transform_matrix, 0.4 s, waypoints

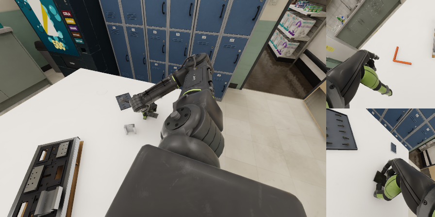R 308 -518 -3, 1 0 -100, 3 -100 0, 18, tips 17 24 106, 17 71 107, 6 45 63, -10 43 56, -22 41 51. L 484 332 264, 0 0 -100, -99 17 0, 72, tips 15 12 123, 15 -106 124, 6 -44 75, -10 -41 66, -21 -39 59. Base. Head -70 46. Camera 48 -76 577, 24 -65 -72, -94 -34 0
right matrix: 1.000 0.026 0.006 0.308 0.026 -1.000 0.001 -0.518 0.006 -0.001 -1.000 -0.003; gripper: 0.018; thumb: 0.017 0.024 0.106; index: 0.017 0.071 0.107; middle: 0.006 0.045 0.063; ring: -0.010 0.043 0.056; little: -0.022 0.041 0.051
left matrix: -0.167 -0.986 0.000 0.484 -0.986 0.167 0.001 0.332 -0.001 0.000 -1.000 0.264; gripper: 0.072; thumb: 0.015 0.012 0.123; index: 0.015 -0.106 0.124; middle: 0.006 -0.044 0.075; ring: -0.010 -0.041 0.066; little: -0.021 -0.039 0.059
base: 0.000 0.000 0.000
head: -1.223 0.805

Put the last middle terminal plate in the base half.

right matrix: 1.000 0.027 0.006 0.309 0.027 -1.000 0.000 -0.517 0.006 0.000 -1.000 0.000; gripper: 0.003; thumb: 0.019 0.044 0.098; index: 0.021 0.052 0.098; middle: 0.006 0.045 0.062; ring: -0.011 0.044 0.055; little: -0.021 0.041 0.051
left matrix: -0.141 -0.990 -0.014 0.485 -0.987 0.142 -0.070 0.320 0.072 0.004 -0.997 0.266; gripper: 0.043; thumb: 0.015 -0.010 0.115; index: 0.015 -0.087 0.121; ring: -0.010 -0.041 0.065
